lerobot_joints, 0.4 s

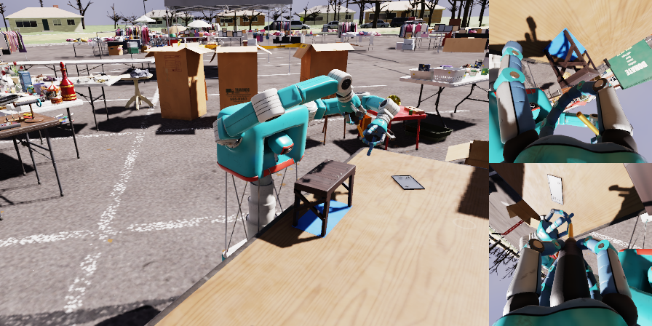R joints 119 39 -74 86 -50 59 63, 426 89 368, 0 66 -75, -99 -13 -11, 28, tips 0 -21 122, 21 0 123, 0 21 122, -20 0 122. L joints 66 81 -51 109 -43 60 45, 441 207 226, 1 -80 -60, 98 13 -15, 0, tips 0 6 110, 84 0 117, 0 -5 110, -84 0 117. Torso joints 335. Base. Camera 1070 -1144 722, -67 64 -38, 70 71 -2
{"right_j1.pos": 118.9, "right_j2.pos": 39.5, "right_j3.pos": -74.2, "right_j4.pos": 85.8, "right_j5.pos": -50.3, "right_j6.pos": 59.0, "right_j7.pos": 62.8, "right_grip.pos": 22, "right_thumb_x.pos": 0.0, "right_thumb_y.pos": -20.6, "right_thumb_z.pos": 122.4, "right_index_x.pos": 20.5, "right_index_y.pos": 0.0, "right_index_z.pos": 122.7, "right_middle_x.pos": 0.0, "right_middle_y.pos": 20.6, "right_middle_z.pos": 122.3, "right_ring_x.pos": -20.1, "right_ring_y.pos": 0.0, "right_ring_z.pos": 122.2, "left_j1.pos": 66.3, "left_j2.pos": 81.3, "left_j3.pos": -50.8, "left_j4.pos": 108.5, "left_j5.pos": -42.9, "left_j6.pos": 60.4, "left_j7.pos": 45.5, "left_grip.pos": 0, "left_thumb_x.pos": 0.0, "left_thumb_y.pos": 5.8, "left_thumb_z.pos": 110.3, "left_index_x.pos": 84.1, "left_index_y.pos": 0.0, "left_index_z.pos": 117.3, "left_middle_x.pos": 0.0, "left_middle_y.pos": -5.0, "left_middle_z.pos": 110.4, "left_ring_x.pos": -83.9, "left_ring_y.pos": 0.0, "left_ring_z.pos": 117.3, "t1.pos": 335.5, "forward.pos": 0.0, "left.pos": 0.0, "turn_left.pos": 0.0}

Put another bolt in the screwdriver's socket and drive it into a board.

{"right_j1.pos": 119.0, "right_j2.pos": 39.6, "right_j3.pos": -74.1, "right_j4.pos": 85.8, "right_j5.pos": -50.2, "right_j6.pos": 59.1, "right_j7.pos": 62.8, "right_grip.pos": 10, "right_thumb_x.pos": 1.0, "right_thumb_y.pos": 2.4, "right_thumb_z.pos": 109.4, "right_index_x.pos": -12.7, "right_index_y.pos": 0.0, "right_index_z.pos": 99.7, "right_middle_x.pos": 3.0, "right_middle_y.pos": -12.4, "right_middle_z.pos": 100.4, "right_ring_x.pos": 10.8, "right_ring_y.pos": 0.0, "right_ring_z.pos": 102.3, "left_j1.pos": 59.5, "left_j2.pos": 80.3, "left_j3.pos": -44.6, "left_j4.pos": 110.6, "left_j5.pos": -37.0, "left_j6.pos": 56.1, "left_j7.pos": 31.0, "left_grip.pos": 0, "left_thumb_x.pos": 0.0, "left_thumb_y.pos": 4.5, "left_thumb_z.pos": 109.2, "left_index_x.pos": 84.2, "left_index_y.pos": 0.0, "left_index_z.pos": 117.2, "left_middle_x.pos": 0.0, "left_middle_y.pos": -2.3, "left_middle_z.pos": 108.4, "left_ring_x.pos": -83.4, "left_ring_y.pos": 0.0, "left_ring_z.pos": 117.4, "t1.pos": 335.6, "forward.pos": 0.0, "left.pos": 0.0, "turn_left.pos": 0.0}
